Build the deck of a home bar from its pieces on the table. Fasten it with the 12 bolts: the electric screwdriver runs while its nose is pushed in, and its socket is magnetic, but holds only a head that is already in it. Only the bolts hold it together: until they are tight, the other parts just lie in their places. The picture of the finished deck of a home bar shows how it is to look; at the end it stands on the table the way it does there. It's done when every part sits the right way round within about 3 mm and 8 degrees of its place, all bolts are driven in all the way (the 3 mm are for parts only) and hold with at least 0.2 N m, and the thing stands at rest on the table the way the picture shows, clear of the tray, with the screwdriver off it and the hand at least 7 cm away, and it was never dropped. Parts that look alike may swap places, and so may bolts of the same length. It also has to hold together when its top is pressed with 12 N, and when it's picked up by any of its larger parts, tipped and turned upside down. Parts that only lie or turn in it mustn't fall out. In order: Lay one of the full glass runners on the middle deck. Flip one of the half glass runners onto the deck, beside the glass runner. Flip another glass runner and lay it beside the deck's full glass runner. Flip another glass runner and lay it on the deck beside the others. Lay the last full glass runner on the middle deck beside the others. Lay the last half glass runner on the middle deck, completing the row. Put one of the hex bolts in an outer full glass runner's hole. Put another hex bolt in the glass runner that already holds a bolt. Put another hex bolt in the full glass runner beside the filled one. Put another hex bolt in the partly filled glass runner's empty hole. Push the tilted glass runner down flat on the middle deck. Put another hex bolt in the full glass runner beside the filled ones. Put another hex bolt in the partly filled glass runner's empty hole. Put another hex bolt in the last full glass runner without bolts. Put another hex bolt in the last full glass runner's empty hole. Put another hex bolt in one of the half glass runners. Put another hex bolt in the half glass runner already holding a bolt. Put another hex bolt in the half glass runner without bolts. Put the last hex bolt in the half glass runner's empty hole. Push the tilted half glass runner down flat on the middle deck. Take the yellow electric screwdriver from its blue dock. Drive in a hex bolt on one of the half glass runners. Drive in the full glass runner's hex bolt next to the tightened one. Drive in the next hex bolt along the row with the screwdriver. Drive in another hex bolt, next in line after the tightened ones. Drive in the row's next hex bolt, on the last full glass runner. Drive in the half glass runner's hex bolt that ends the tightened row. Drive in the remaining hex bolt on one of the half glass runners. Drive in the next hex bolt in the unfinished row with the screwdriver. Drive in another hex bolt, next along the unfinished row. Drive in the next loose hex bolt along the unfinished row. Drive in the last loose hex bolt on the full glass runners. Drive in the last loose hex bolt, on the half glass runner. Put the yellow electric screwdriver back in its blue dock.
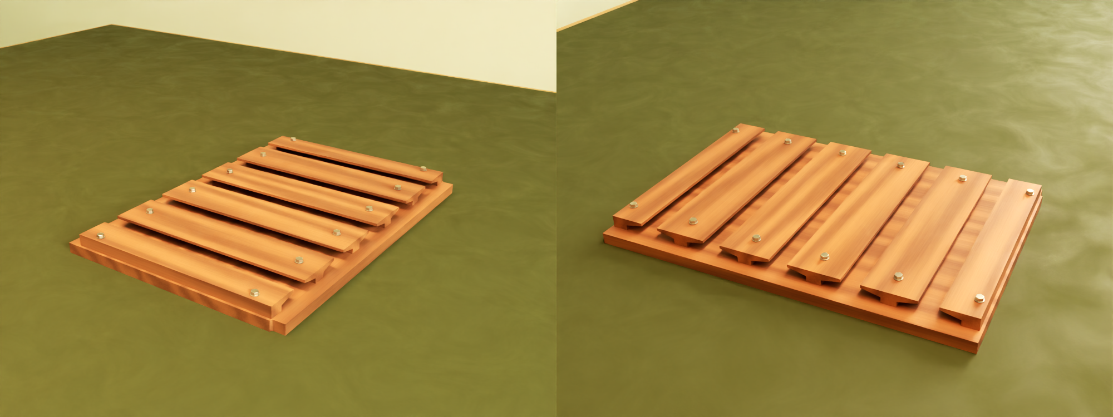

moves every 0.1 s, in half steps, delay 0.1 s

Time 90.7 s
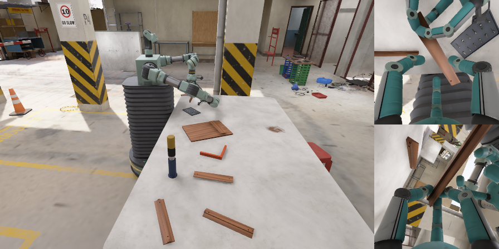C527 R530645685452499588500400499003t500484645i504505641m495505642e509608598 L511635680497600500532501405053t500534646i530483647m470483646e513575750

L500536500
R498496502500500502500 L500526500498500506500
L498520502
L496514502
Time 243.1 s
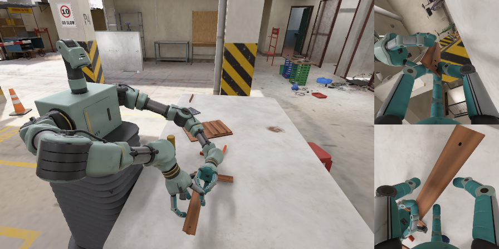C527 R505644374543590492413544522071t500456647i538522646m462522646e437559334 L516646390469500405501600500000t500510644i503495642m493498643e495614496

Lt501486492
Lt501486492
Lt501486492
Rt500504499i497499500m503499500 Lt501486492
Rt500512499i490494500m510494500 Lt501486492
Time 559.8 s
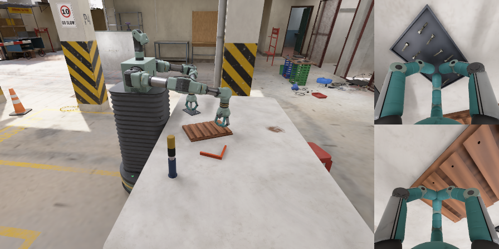C527 R563659548500600501444499583001t500492631i507504631m493505631e494581535 L510669641500600500592500540011t500514633i512494632m488494632e509596710

R502514496
R498510498
hold
hold
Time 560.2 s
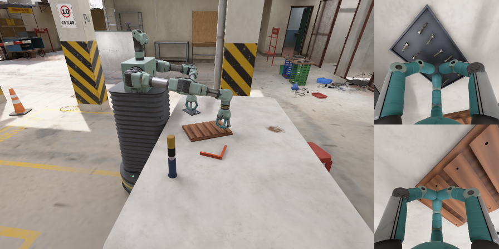C527 R564661548500600500444500583001t500492631i507504631m493505631e495584539 L510668641500600500592500540011t500514633i512494632m488494632e509596710

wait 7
R496500500
R494504498
R494508498
R494510500
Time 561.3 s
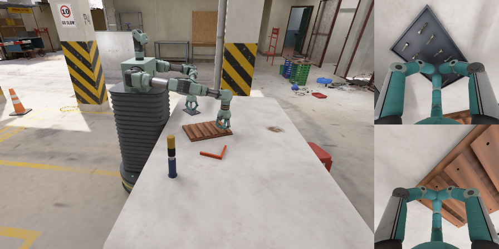C527 R564662547500600500444500583001t500492631i507504631m493505631e495585539 L510669641500600500592500540011t500514633i512494632m488494632e509596710

hold
hold
hold
hold
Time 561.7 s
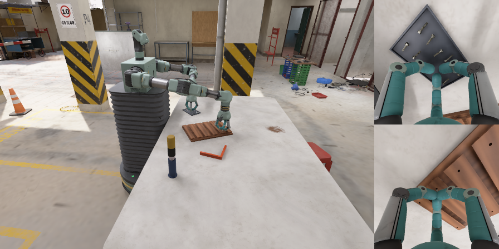C527 R564664547500600500444500583001t500492631i507504631m493505631e495585539 L510669641500600500592500540011t500514633i512494632m488494632e509596710

R496498500
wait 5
R494502500
hold
hold
Rt500499500
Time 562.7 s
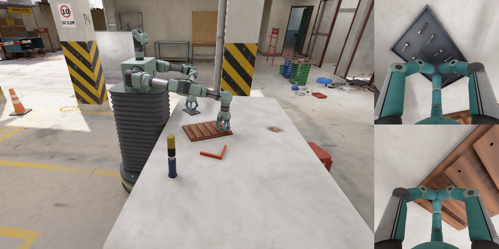C527 R564664547500600500444500583001t500492631i507504631m493505631e496586539 L510669641500600500592500540011t500514633i512494632m488494632e509596710

hold
hold
Rt500501500i495500498
hold
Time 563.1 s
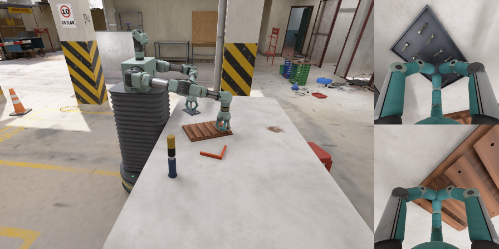C527 R564664547500600500444500583001t500491631i506504631m493505631e495586539 L510669641500600500592500540011t500514633i512494632m488494632e509596710

hold
Ri500500499m501499499
Rt500499500i503500501m499501501
hold
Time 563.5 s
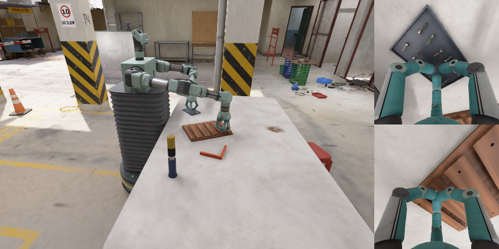C527 R564664547500600500444500583000t500491632i504505631m494504631e495586539 L510669641500600500592500540011t500514633i512494632m488494632e509596710

hold
Rt500498501i503501501m497501501
Rt500499501m498501501
Rt500495501i506503501m495503501
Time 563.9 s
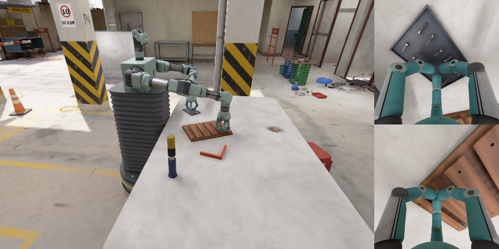C527 R564664547500600500444500583002t500490632i507505631m492505632e495586539 L510669641500600500592500540011t500514633i512494632m488494632e509596710

hold
hold
hold
Rm499500500
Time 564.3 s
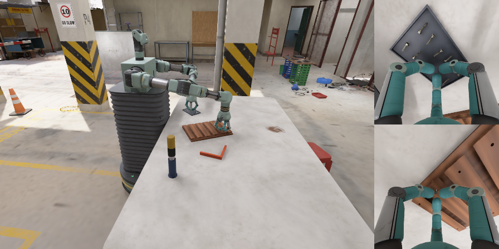C527 R564664547500600500444500583012t500486633i512507632m488507633e495586539 L510669641500600500592500540011t500514633i512494632m488494632e509596710

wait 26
R496494502 L500498506
R494484502 L505498520502502498500
R488472506502500498500 L513498535504504496500
R476454509506500496500 L516500547506504494500
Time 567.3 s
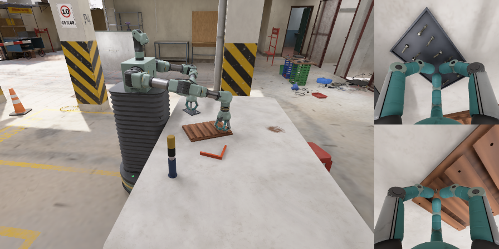C527 R564664547500600500444500583013t500485633i513508632m487507633e495586539 L511669643500600500592500540011t500514633i512494632m488494632e509596711

R457442514510500494500 L514504547506504494500
R435430522516500493500 L509510534
R417428529520500491500 L503514518
R401430536524500489500 L500514508
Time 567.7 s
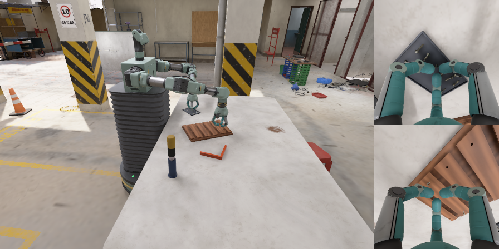C527 R558656550503600505444498583013t500485633i513508632m487507633e491579529 L513670649503600503593497538011t500514633i512494632m488494632e507594715

R392434542527500487500 L498512504
R386436546529500487500 L498508502
R384436550531500487500 L498506502t500499500i499500500m501500500
R384436550531500487500 L498502500500498500500t500497498i497502498m504502498
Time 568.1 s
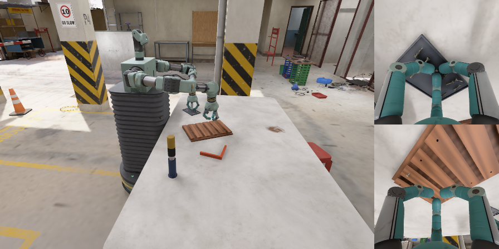C527 R542646556510598517444491582013t500485633i513508632m487507633e479573511 L513672650503600503593496538011t500514633i512494632m488494632e507596716

R384434550531500487500e415494425 Lt500496497i496502497m505502497
R386434548531500487500 L498500500t500496498i495503497m505503497
R384436550531498487500 L498500500500500500500
R382436550531498487500
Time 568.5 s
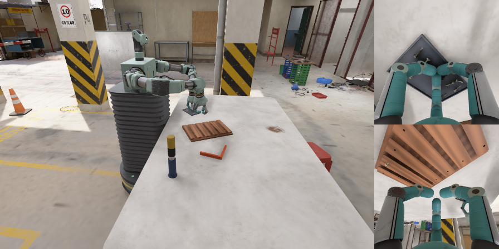C527 R526636564517593532443482580013t500485633i513508632m487507633e466572499 L513672650503600503592496538003t500510630i508496630m492496630e507596716

R384440548531498487500 Lt500498500i497501499
R394446542526500489500 L498498500m503501499
R411454535522500491500 L498496500500502500500
R433464525518500493500 L500492500i497502498
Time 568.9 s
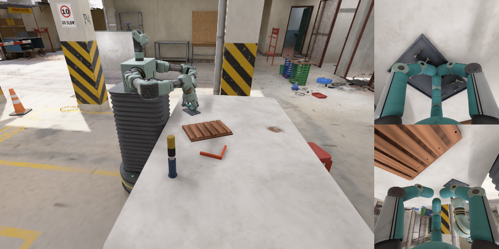C527 R509628571523586545441475577013t500485633i513508632m487507633e453573490 L513672650503600503592496538002t500509631i508495631m493495630e507597716

R453474518 L500486500m503502498
R472484511 L500480502
L498476502
L498482502
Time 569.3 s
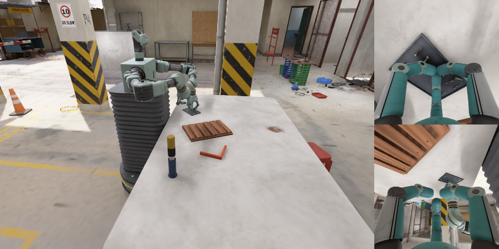C527 R502624574525582551441472576013t500485633i513508632m487507633e446574487 L513670649503600503593496537002t500509631i508496631m493495631e507596716

hold
hold
hold
hold
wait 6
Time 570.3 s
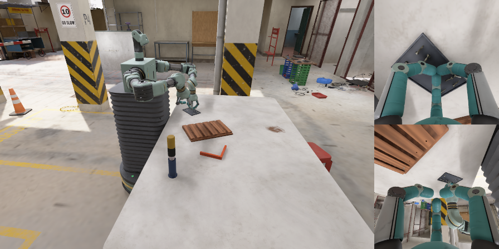C527 R502624574525582551441471575013t500485633i513508632m487507633e446574487 L513669650503600503593496537002t500509631i508496631m493495631e507594716

hold
hold
hold
Li496501498
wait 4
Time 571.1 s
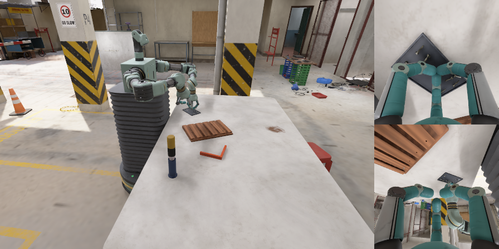C527 R502624574525582551441471575013t500485633i513508632m487507633e446574487 L513669650503600503593496537002t500509631i507495631m493496631e507594716

hold
hold
hold
hold
Li497502497
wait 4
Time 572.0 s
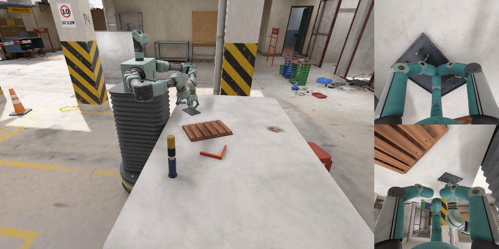C527 R502624574525582551441471575013t500485633i513508632m487507633e446574487 L513669650503600503593496537002t500509631i508495631m493496631e507594716

hold
hold
Lm503501497
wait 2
Lm503501498
hold
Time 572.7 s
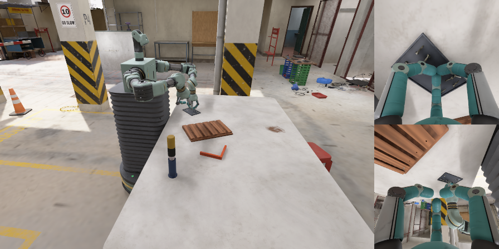C527 R502624574525582551441471575013t500485633i513508632m487507633e446574487 L513669650503600503593496537002t500509631i508495631m493495631e507594716

hold
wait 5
L500496498500502500500
L504492494500506500500
L511486484500516500500
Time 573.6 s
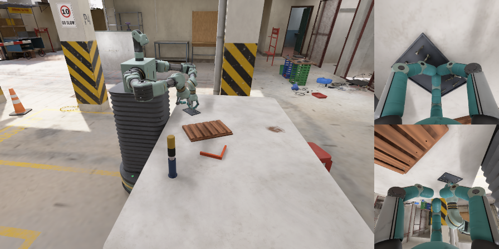C527 R502624574525582551441471575013t500485633i513508632m487507633e446574487 L513669649503600503593496537002t500509631i508495631m493495631e507594715

L519484475500532500500
L526484461500554500500
L532488451500578498500
L536490443500598498500
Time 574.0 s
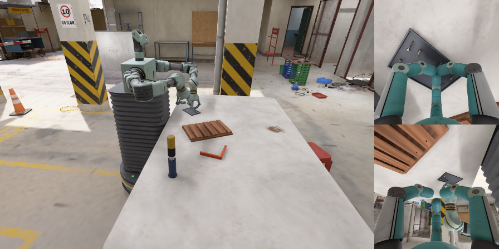C527 R502624574525582551441471575013t500485633i513508632m487507633e446574487 L516667645503600503598497520002t500509631i508495631m493495631e509592712

L538492441500612498500
L540494439500618500500
L540494439500622500500
L542496440498624500500
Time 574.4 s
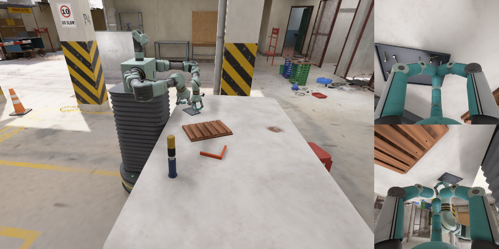C527 R502624574525582551441471575013t500485633i513508632m487507633e446574487 L522666636504600501593496464002t500509631i508495631m493495631e512588704

L542498440498626500500
L542498440498622500500i496501497
L538502445500612500500
L534508453500596498500
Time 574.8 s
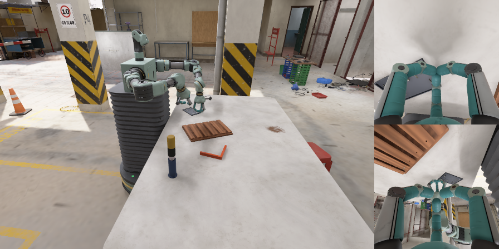C527 R502624574525582551441471575013t500485633i513508632m487507633e446574487 L529666627504600498553496415002t500509631i507495631m493495631e515584695

L525516465498574498500
L517522477498552498500
L509526486498530500500
L502524494
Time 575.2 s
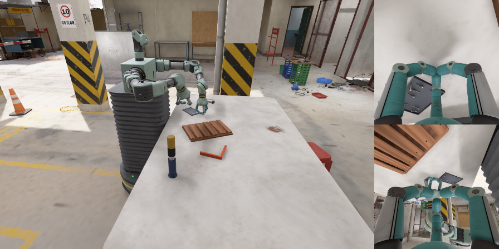C527 R502624574525582551441471575013t500485633i513508632m487507633e446574487 L533669621503600496517496401002t500509631i507495631m493495631e516583687

L500518498
Lt500499500i498501499m502501499
Lt500499500i499500500m501500500
Lt500501500i501499500m499499500
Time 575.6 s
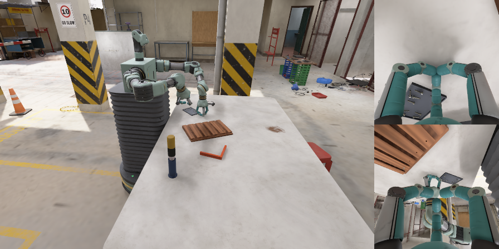C527 R502624574525582551441471575013t500485633i513508632m487507633e446574487 L534672620503600496512495401002t500509631i507495631m493495631e516586686

Lt500503500i502499500m497499500
L500496502
L500492502500496500500t500503501i502499501
L500488502500482500500t500502501i502499501m498499501
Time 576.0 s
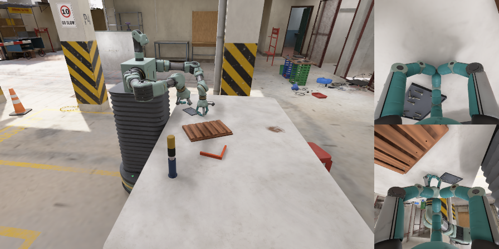C527 R502624574525582551441471575013t500485633i513508632m487507633e446574487 L534672620503600496513495401007t500511631i509494631m490494631e516586686

L502486502500452502500t500502501i502499501
L504488502502420502500i502499501
L506492500502390504500m499500501
L508494500502372504500
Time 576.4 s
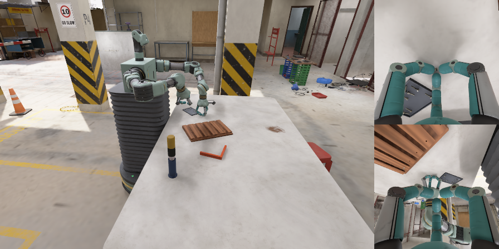C527 R502624574525582551441471575013t500485633i513508632m487507633e446574487 L534671620503600497537496407011t500513632i511493632m489493632e516586686

L508496500500362504500
L508496500500356504500
L508496500500356504500
L510494500502354502500
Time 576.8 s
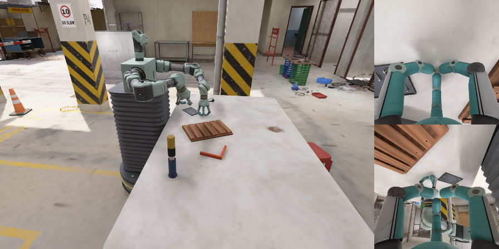C527 R502624574525582551441471575013t500485633i513508632m487507633e446574487 L536670620501600499593498463011t500514632i511493632m488493632e516590685

L508496500504356500500
L508496498506356496500
L506496498508356492500
L506496498508356490500
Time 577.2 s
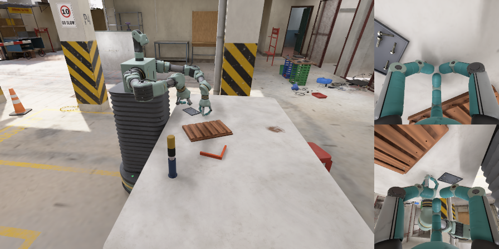C527 R502624574525582551441471575013t500485633i513508632m487507633e446574487 L537670620501600502596499527011t500514632i511493632m488493632e515593684

L506496498510354490500
L506498500510356490500
L506498500510356490500
L506498500508366490500
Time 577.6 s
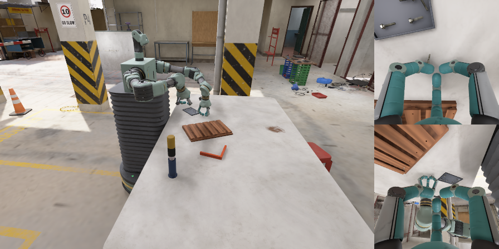C527 R502624574525582551441471575013t500485633i513508632m487507633e446574487 L538670619502600509551492586011t500514632i511493632m488493632e515596680

L506498500508384492500
L504496502506414494500
L502496502504448496500
hold
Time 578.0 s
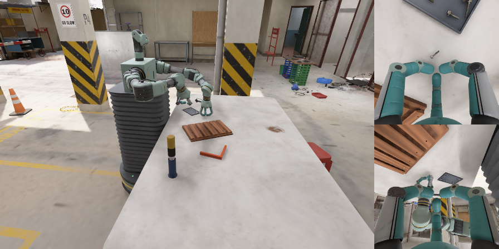C527 R502624574525582551441471575013t500485633i513508632m487507633e446574487 L540670619499599513495487599011t500514632i511493632m488493632e514599676

L498498502
hold
hold
hold
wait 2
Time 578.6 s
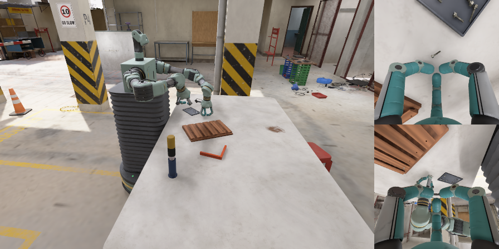C527 R502624574525582551441471575013t500485633i513508632m487507633e446574487 L540670619499599514488486598011t500514632i511493632m488493632e514599676

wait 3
L490498510498498500500
L477498521
L465500531498496500500
L457502536500496500500
L463508531500496500500
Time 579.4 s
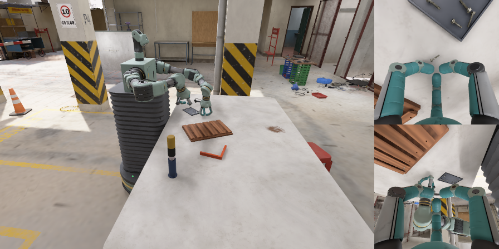C527 R502624574525582551441471575013t500485633i513508632m487507633e446574487 L537670622498599513487487598011t500514632i511493632m488493632e514600681

L475512521
L488514512
L494512506
L496508504
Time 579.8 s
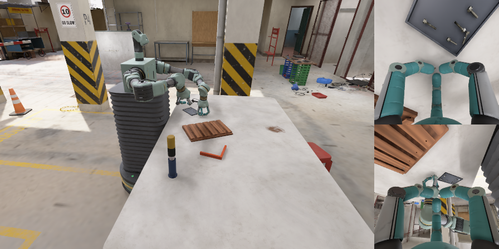C527 R502624574525582551441471575013t500485633i513508632m487507633e446574487 L533672625498599513485487598011t500514632i511493632m488493632e514602684

hold
L498502502
Lt500498500i499501500m501500500
L498502502500498500500t500498499i499502499m502501499
Lt500497498i496503497m505502497
Lt500496497i494504496m506503496
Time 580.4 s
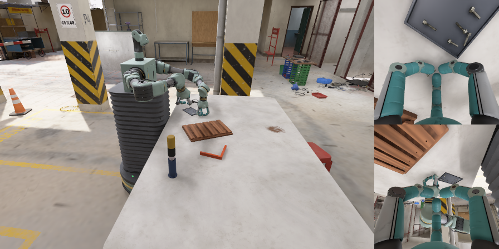C527 R502624574525582551441471575013t500485633i513508632m487507633e446574487 L533673625498599513485487598009t500512632i511493632m489494632e513602684

hold
L498498502i497502499m503502499
L498498502500498500500t500500501i499500501m501500501
Li499500500m501500500
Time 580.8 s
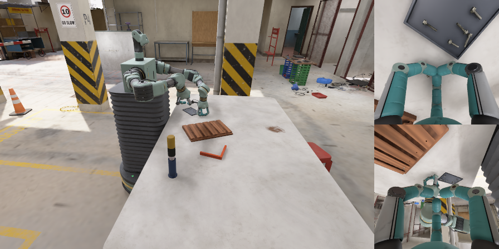C527 R502624574525582551441471575013t500485633i513508632m487507633e446574487 L533673625498599513484487598001t500509630i507497629m493496629e513603684

Lt500499500i498500500m502500500
Lm502501500
hold
Lm502501499
